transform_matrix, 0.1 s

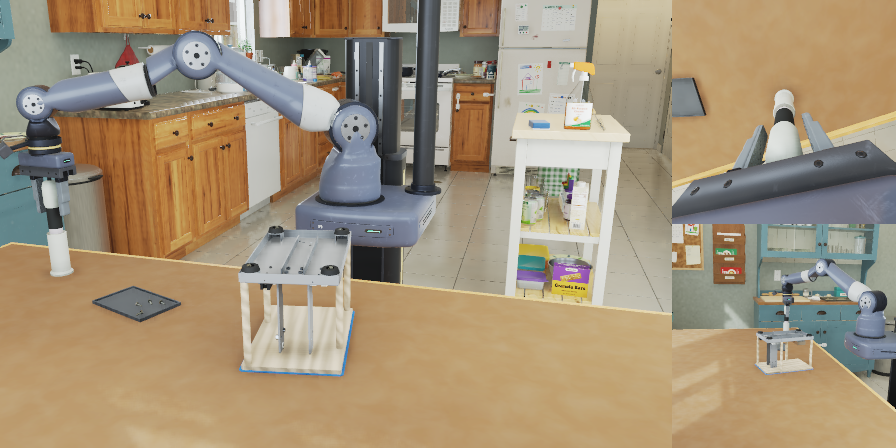R 373 -574 148, 0 0 -100, -8 -100 0, 52. Base. Camera 1422 394 484, -92 -29 -28, -30 95 0
matrix: 0.997 -0.075 -0.003 0.373 -0.075 -0.997 0.003 -0.574 -0.003 -0.003 -1.000 0.148; gripper: 0.052
base: 0.000 0.000 0.000

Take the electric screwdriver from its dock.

matrix: 0.997 -0.075 -0.003 0.373 -0.075 -0.997 0.004 -0.575 -0.004 -0.003 -1.000 0.146
